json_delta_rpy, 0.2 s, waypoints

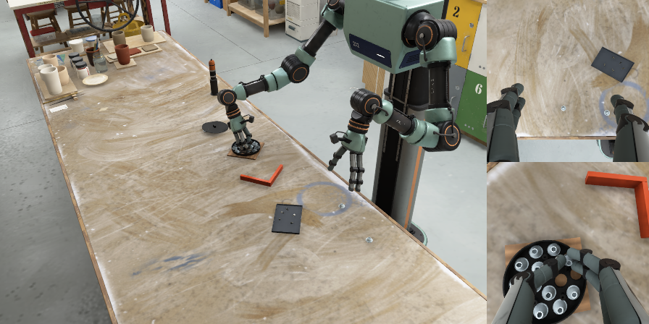R 525 -245 37, -17 40 -90, 77 63 13, 3, tips 0 -11 145, 12 7 146, -12 12 147. L 503 359 257, 36 10 -93, -14 -98 -16, 126, tips 0 75 145, 12 -74 147, -12 -74 147. Base. Camera 1242 1251 1108, -34 -75 -57, -89 45 -6

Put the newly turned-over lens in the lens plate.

{"right": {"position": {"x": 1.1, "y": -0.9, "z": -1.3}, "rotation": {"roll": 0.0, "pitch": 0.0, "yaw": -0.3}, "grip": 0.00, "thumb": {"thumb_x": 0.0, "thumb_y": 2.6, "thumb_z": -0.8}, "index": {"index_x": 0.0, "index_y": 0.1, "index_z": 0.0}, "middle": {"middle_x": 0.0, "middle_y": -3.9, "middle_z": -1.7}}, "left": {"position": {"x": 0.1, "y": 0.0, "z": -0.1}}}
